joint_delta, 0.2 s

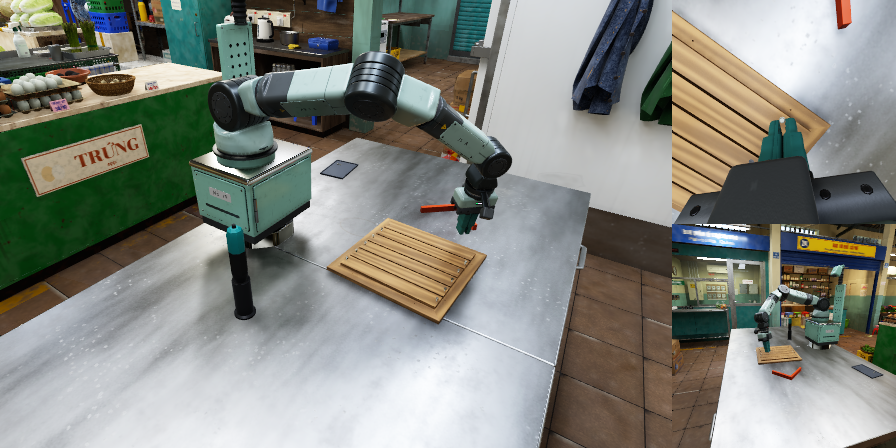R joints 5 72 46 74 -40 55 -89, 527 209 90, -13 17 -98, 74 67 2, 6. Camera 711 -725 649, -45 72 -53, 84 54 2

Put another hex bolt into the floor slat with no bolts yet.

R518557521389538560438494
